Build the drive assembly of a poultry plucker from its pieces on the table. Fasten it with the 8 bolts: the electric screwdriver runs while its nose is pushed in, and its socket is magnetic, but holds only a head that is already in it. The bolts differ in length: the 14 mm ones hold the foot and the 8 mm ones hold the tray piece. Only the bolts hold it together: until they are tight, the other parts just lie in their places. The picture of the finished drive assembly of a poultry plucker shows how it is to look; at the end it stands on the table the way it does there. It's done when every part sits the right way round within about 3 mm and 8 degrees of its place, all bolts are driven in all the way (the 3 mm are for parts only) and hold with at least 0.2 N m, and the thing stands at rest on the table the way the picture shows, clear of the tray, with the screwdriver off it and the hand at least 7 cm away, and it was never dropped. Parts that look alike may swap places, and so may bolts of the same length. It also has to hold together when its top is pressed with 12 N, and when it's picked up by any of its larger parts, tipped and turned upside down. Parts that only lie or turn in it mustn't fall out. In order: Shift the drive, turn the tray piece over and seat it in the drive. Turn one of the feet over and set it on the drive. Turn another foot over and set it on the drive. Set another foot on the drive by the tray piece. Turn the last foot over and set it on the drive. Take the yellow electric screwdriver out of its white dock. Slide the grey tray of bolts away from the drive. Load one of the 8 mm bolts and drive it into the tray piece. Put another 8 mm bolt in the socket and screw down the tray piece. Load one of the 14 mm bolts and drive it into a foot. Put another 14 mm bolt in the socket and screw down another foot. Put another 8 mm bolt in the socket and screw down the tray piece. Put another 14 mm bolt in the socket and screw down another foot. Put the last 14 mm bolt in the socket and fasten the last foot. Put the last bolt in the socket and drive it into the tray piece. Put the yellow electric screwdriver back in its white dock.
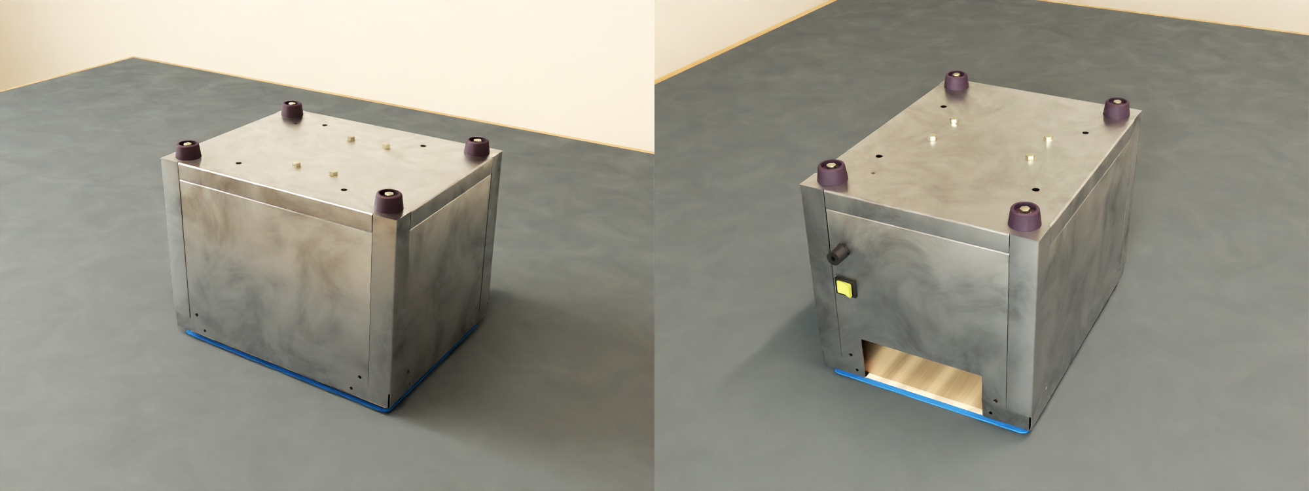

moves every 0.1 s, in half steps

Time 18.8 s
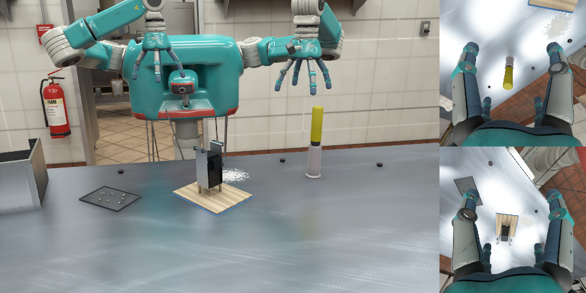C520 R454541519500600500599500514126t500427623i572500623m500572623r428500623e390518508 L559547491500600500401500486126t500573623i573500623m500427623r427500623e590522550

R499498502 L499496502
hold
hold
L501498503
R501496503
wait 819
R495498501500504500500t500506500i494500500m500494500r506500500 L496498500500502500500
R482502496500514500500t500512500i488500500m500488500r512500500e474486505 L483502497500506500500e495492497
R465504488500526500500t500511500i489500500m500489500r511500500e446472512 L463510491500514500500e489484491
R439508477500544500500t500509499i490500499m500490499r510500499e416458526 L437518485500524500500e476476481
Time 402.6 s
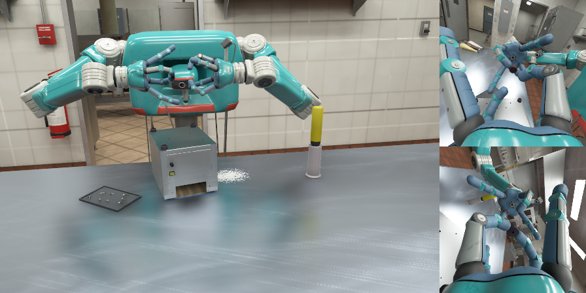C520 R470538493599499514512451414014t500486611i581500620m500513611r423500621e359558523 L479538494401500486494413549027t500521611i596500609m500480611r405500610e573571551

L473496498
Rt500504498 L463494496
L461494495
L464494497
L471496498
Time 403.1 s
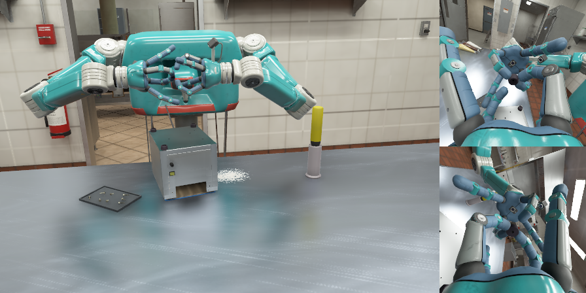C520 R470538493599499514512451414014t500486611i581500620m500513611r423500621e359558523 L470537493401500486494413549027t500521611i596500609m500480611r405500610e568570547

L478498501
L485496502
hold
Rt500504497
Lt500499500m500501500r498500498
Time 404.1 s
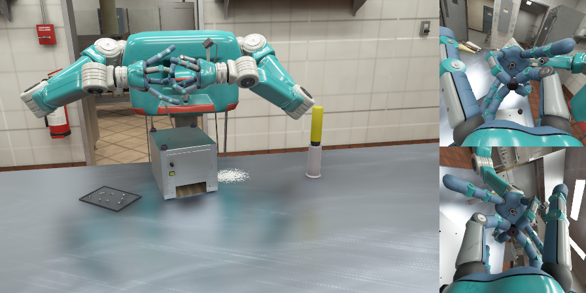C520 R470538493599499514512451414014t500486611i581500620m500513611r423500621e359558523 L467537493401500486494413549016t500515611i596500609m500485612r406500610e566569546

Lt500499499i499500501m500503498r499500499
Lt500498497i496500503m500506495r501500501
L499498502i495500504r504500503
Lt500496498i495500504m500506497r505500504
Li495500504r505500504
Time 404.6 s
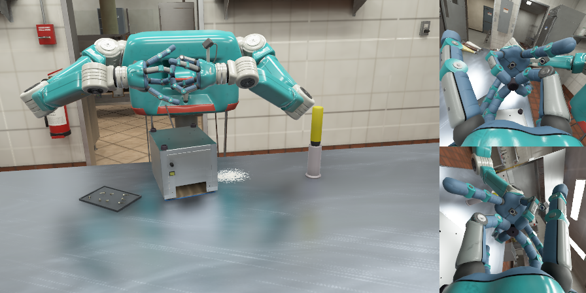C520 R470538493599499514512451414014t500486611i581500620m500513611r423500621e359558523 L467538493401500486494413549014t500514610i592500612m500487610r409500613e566570546

Li495500504r505500504
Li494500504
Li494500504
Li494500504
Li494500503
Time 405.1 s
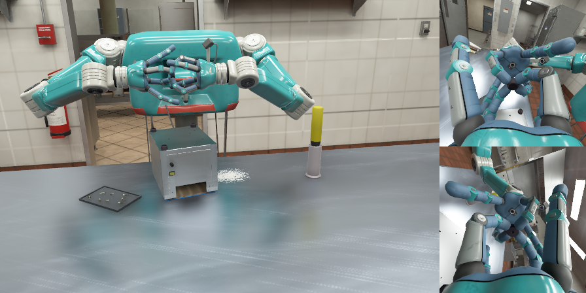C520 R470538493599499514512451414014t500486611i581500620m500513611r423500621e359558523 L467538493401500486494413549014t500514611i583500618m500487611r414500617e566570546

Li495500503
hold
Li497500502
Rt500504497 Li498500501
hold
hold
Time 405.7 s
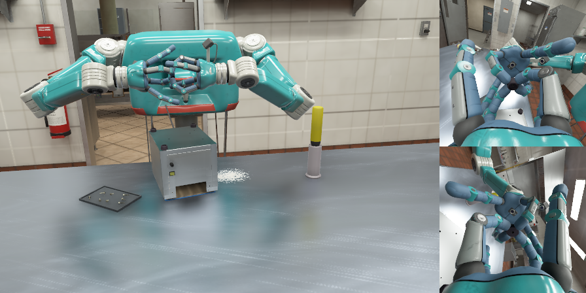C520 R470538493599499514512451414014t500486611i581500620m500513611r423500621e359558523 L467538493401500486494413549014t500514611i578500621m500487611r414500617e566570546

hold
hold
hold
Rt500504498
hold
hold
hold
hold
hold
hold
Rm500495497
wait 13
Rt500504497
hold
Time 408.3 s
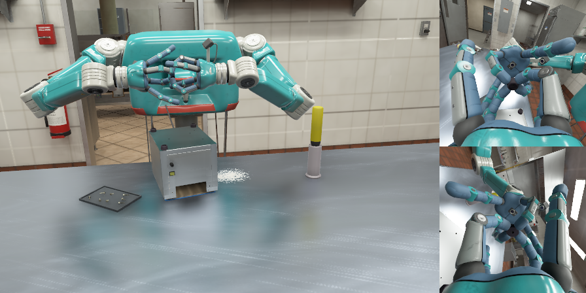C520 R470538493599499514512451414014t500486611i581500620m500513611r423500621e359558523 L467538493401500486494413549014t500514611i578500621m500487611r414500617e566570546

Lm500505498
hold
Rt500504498
Lm500505497
hold
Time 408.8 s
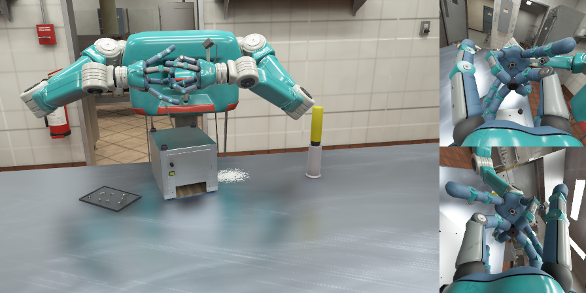C520 R470538493599499514512451414014t500486611i581500620m500513611r423500621e359558523 L467538493401500486494413549014t500514611i578500621m500487611r414500617e566570546

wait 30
Rt500502498i503500498m500497498
Rt500501500i501500500m500499500
Rt500499500m500501500
Rt500497500m500503500
Rt500496500m500504500
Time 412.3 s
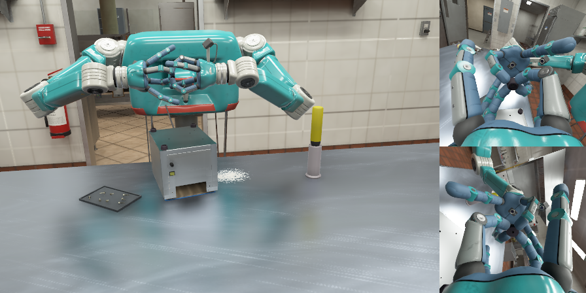C520 R470538493599499514512451414016t500485611i581500620m500514611r423500621e359558523 L467538493401500486494413549013t500514611i578500621m500487611r414500617e566570546

Rt500494500i503500498m500506500r497500498
Rt500496500i508500494r490500494
Ri511500492r486500492
Ri511500492r487500492
Ri508500494r491500494
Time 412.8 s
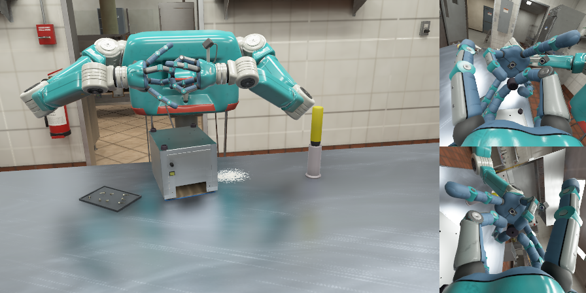C520 R470538493599499514512451414028t500479611i591500613m500521611r410500614e359558523 L467538493401500486494413549013t500514611i578500621m500487611r414500617e566570546

Ri505500496r494500495
hold
R493496503 L502496501
R479496499i501500499r498500498 L506496501
R460496497501500503500 L515498502500502496500
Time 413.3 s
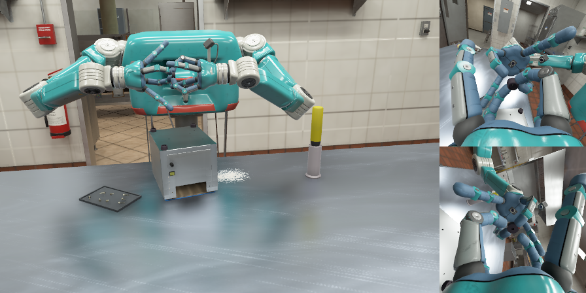C520 R468538493599500514512451414029t500479611i596500609m500521611r406500611e358558524 L468538492401500486494413549013t500514611i578500621m500487611r414500617e566570546

R440494494502500513500r497500497 L524504503505500489500
R427492497505502526500i501500499 L532514498509500477500
R419490502507502546500 L535530493515500460500
R415490504508504564500 L534540486519498446500
R415490504511508575500e457362516 L534548483522494436500
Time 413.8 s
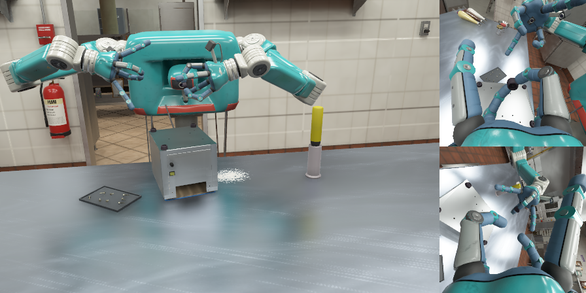C520 R446537492592538512526465410029t500479611i595500610m500521611r406500610e343539529 L477547490407535488463415538013t500514611i578500621m500487611r414500617e574557544

R412494505510512579500 L532552482524492430500
R412500505510516579500 L533552480524492430500
R415508504508518580500 L532550478521490431500
R421516503503520579500 L532554478519488430500
R423518502501522578500 L531554479518488429500
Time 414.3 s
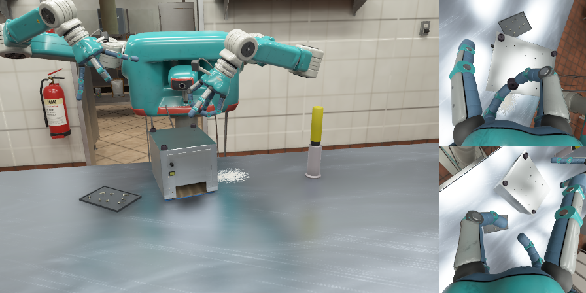C520 R422542493544590505526493404029t500479611i595500610m500521611r406500610e342514532 L487564484449586494415451518013t500514611i578500621m500487611r414500617e569534535

R425520503499524574500 L530554481517486431500
R436518505495520565500e520466491 L527554483514486436500
R455514505496514549500 L522554487510488445500
R473506502497508528500 L516548493505492461500
R487502502499504513500 L508542498504496479500
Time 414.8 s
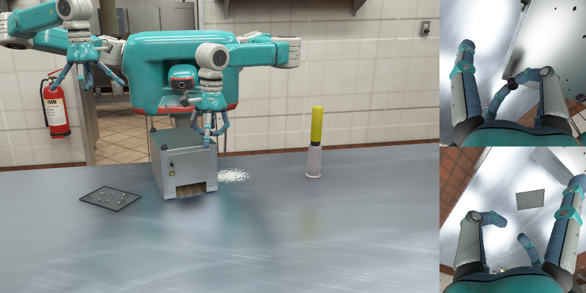C520 R408546494502600500514500401029t500479611i595500610m500521611r406500610e346507529 L494578480494600500400494506013t500514611i578500621m500487611r414500617e552526528

L503528499501498491500
L500514500
L499506502
hold
L499498502m500506497
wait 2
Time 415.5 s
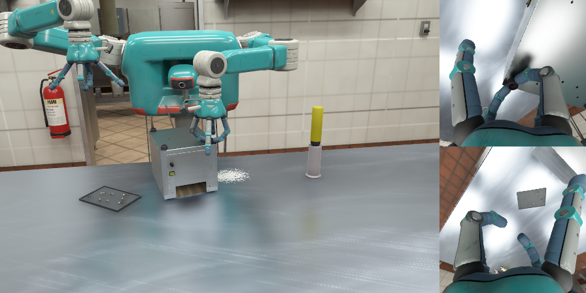C520 R408546494500600500513500401029t500479611i595500610m500521611r406500610e346506529 L494583480498600500400498505013t500514611i578500621m500487611r414500617e550528528

hold
hold
hold
hold
hold
hold
hold
hold
hold
hold
hold
Lm500506496
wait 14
Lm500505497
hold
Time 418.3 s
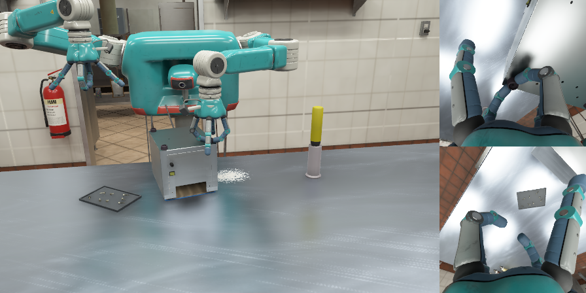C520 R408546494500600500513500401029t500479611i595500610m500521611r406500610e346506529 L494583480498600500400498505013t500514611i578500621m500487611r414500617e550528528

hold
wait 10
L499498502
L499498502495500497500
L499500502493500496500
L499500502
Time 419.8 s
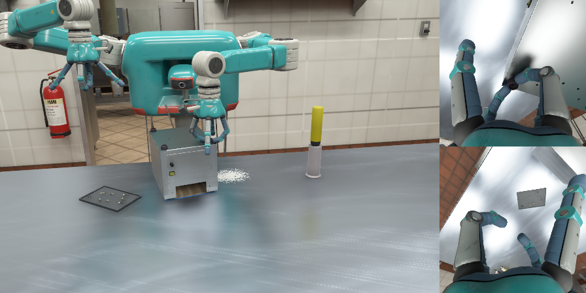C520 R408546494500600500513500401029t500479611i595500610m500521611r406500610e346506529 L494583480499600498400499505013t500514611i578500621m500487611r414500617e550528528

L499502502
hold
hold
hold
hold
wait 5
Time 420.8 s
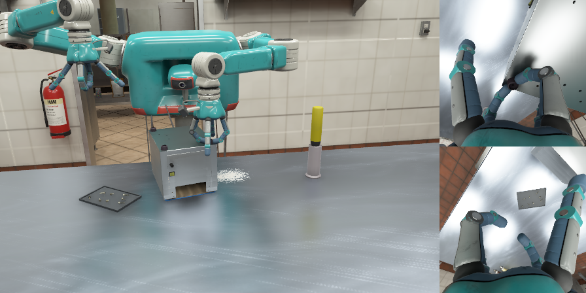C520 R408546494500600500513500401029t500479611i595500610m500521611r406500610e346506529 L494583480499600497400499505013t500514611i578500621m500487611r414500617e550528528

hold
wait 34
Lt500497498m500504498
Lt500499499m500502499
Lt500501500m500499500
Lt500502500m500498500
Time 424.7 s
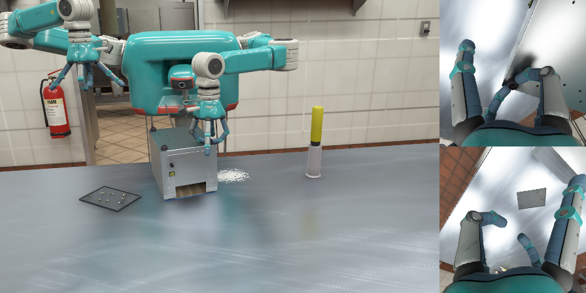C520 R408546494500600500513500401029t500479611i595500610m500521611r406500610e346506529 L494583480499600497400499505014t500514611i578500621m500487611r414500617e550528528

Lt500503500m500496500
Lt500504500m500496500
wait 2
Lm500498501
Lt500501501m500498501
L502494501
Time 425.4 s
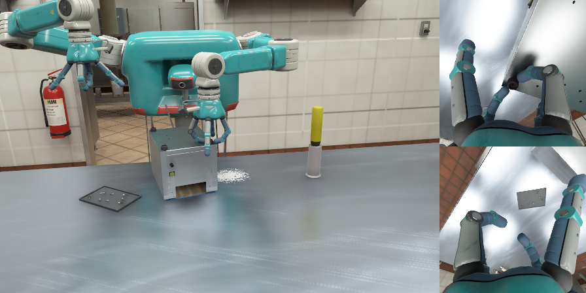C520 R408546494500600500513500401029t500479611i595500610m500521611r406500610e346506529 L494583480499600497400499505022t500519610i578500621m500483610r414500617e550528528

L502488501t500501501m500498501
L501480503
L506468506498498499500i505500497r497500498
L514458511500492500500t500499500i511500493r495500496
L533454523500482500500i513500492r493500494
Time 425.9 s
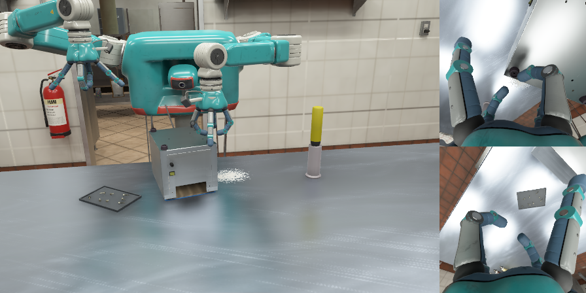C520 R408546494500600500513500401029t500479611i595500610m500521611r406500610e346506529 L496576481499600497400499501024t500519611i584500618m500481611r412500616e552525528

L551454536500472500500i513500491r493500495
L564452544502466501500
L575452546502462501500i506500495
L581454547502458501500r495500496
L581454547502458501500
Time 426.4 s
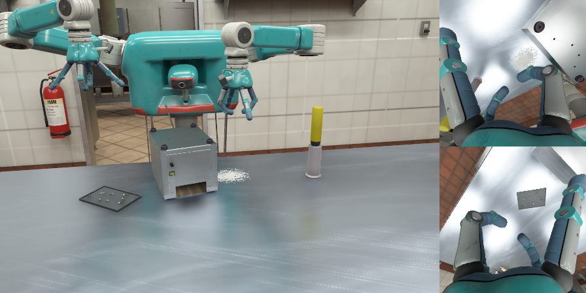C520 R408546494500600500513500401029t500479611i595500610m500521611r406500610e346506529 L516564493500600497406499466024t500518611i595500609m500481611r405500610e571518536

L580454549504458500500
L579456551504460500500
L576454551502460501500
L575452550502458501500
L572454551503460499500
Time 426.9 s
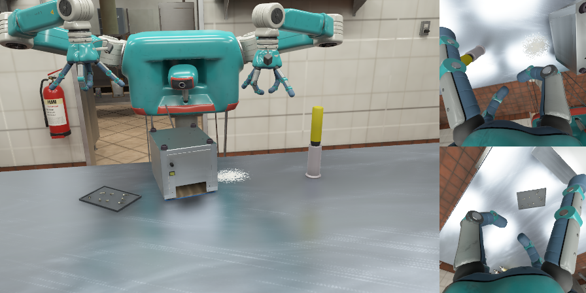C520 R408546494500600500513500401029t500479611i595500610m500521611r406500610e346506529 L537553506499600499426499433024t500518611i596500609m500481611r404500609e590512552

L565458547503464499500
L551466536500472500500
L535474524500482500500
L519486511501490498500
hold
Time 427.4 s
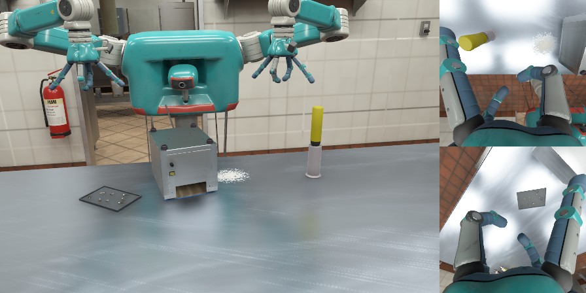C520 R408546494500600500513500401029t500479611i595500610m500521611r406500610e346506529 L547547513500600500440500420024t500518611i596500609m500481611r404500609e597508563

L500496500
hold
hold
hold
hold
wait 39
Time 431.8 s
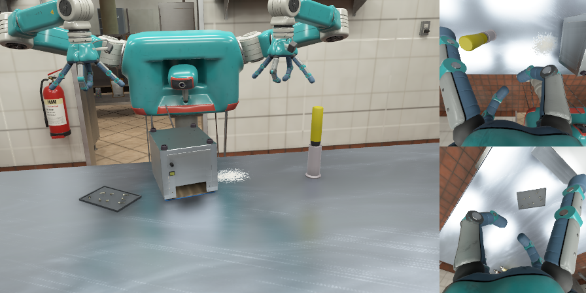C520 R408546494500600500513500401029t500479611i595500610m500521611r406500610e346506529 L547547512500600500440500420024t500518611i596500609m500481611r404500609e597508563

hold
hold
hold
hold
hold
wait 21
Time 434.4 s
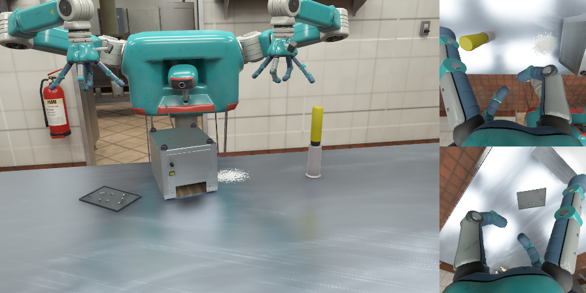C520 R408546494500600500513500401029t500479611i595500610m500521611r406500610e346506529 L547547512500600500440500420024t500518611i596500609m500481611r404500609e597508563

hold
hold
hold
hold
hold
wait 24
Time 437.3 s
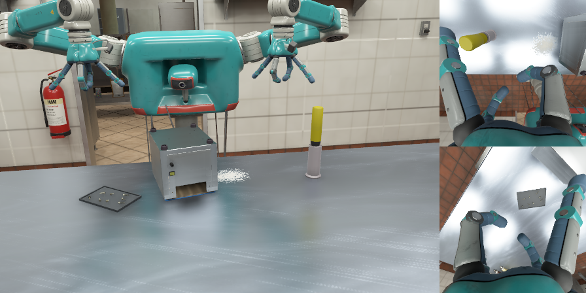C520 R408546494500600500513500401029t500479611i595500610m500521611r406500610e346506529 L547547512500600500440500420024t500518611i596500609m500481611r404500609e597508563

hold
hold
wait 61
R500494500 L501494503
R500484500 L501482503
R499468502e501494494 L501466503
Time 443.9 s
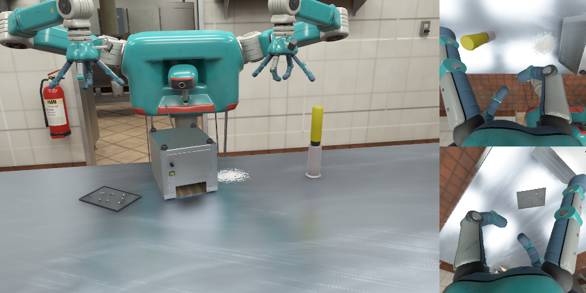C520 R408544493500600500513500401029t500479611i595500610m500521611r406500610e347506529 L548545512500600500440500420024t500518611i596500609m500481611r404500609e597508563

R499454502 L499452502e500476496
R499444502e502472492 L498444503e500470493
R499440502e502470492 L499442502e500464493
R499440502e502464492 L499438502e500456496
R499442502e501462494 L499442502e500460496
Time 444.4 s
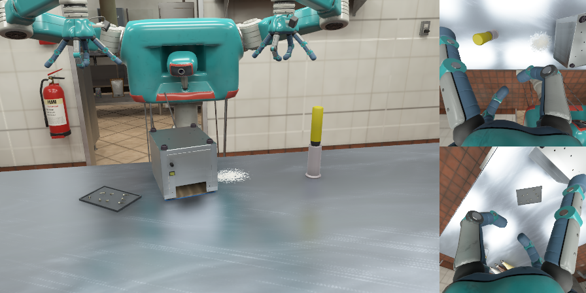C520 R408529493500600500513500401029t500479611i595500610m500521611r406500610e348499528 L547529513500600500440500420024t500518611i596500609m500481611r404500609e596498562

R501452503 L499452502e501468494
R502466501e501484491 L500466500
L502482501e503494495
Re501510494
hold
